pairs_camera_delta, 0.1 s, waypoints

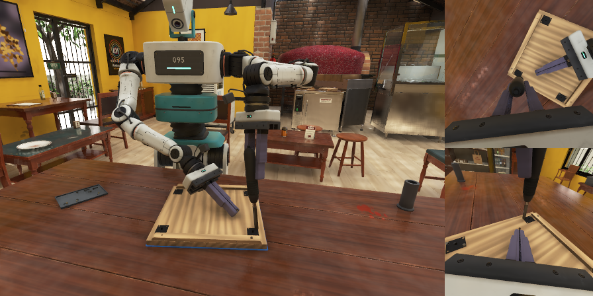R 33 189 732, 67 66 -35, -62 24 -74, 2. L 87 68 654, -2 100 7, -55 -7 83, 30. Base. Camera 440, 1 -95 -31

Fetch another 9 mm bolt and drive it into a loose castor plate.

R: position x=-6 y=+17 z=+7 rotation rx=+1.5 ry=-0.2 rz=+2.1 grip=-1 | L: position x=+0 y=-1 z=-1 rotation rx=-1.0 ry=+0.2 rz=+0.2 grip=-29 | base forward=+0 left=+0 turn_left=+0.0
